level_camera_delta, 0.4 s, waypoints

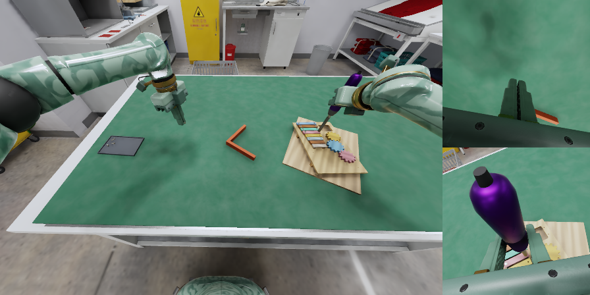R 398 284 440, 19 63 76, 97 0 -24, 31. L -143 340 414, 15 99 -6, 41 -1 91, 2. Base. Head 0 50. Camera 456, 0 76 65, 100 0 0

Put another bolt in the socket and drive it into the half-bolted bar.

R500503501500500500470 L500500500500500500499 B500500500
